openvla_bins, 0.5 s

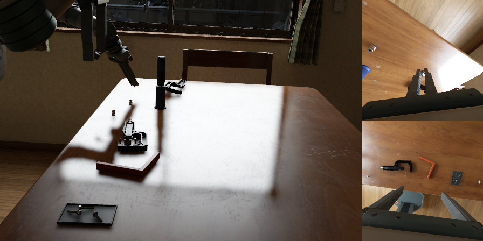R -217 -175 1078, -4 95 31, -5 31 -95, 128. L -208 -166 1859, 37 74 56, -59 -28 76, 13. Base. Camera 490, 4 -95 -31

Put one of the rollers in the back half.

128 128 128 128 128 128 255 135 110 77 113 123 149 0 128 128 128
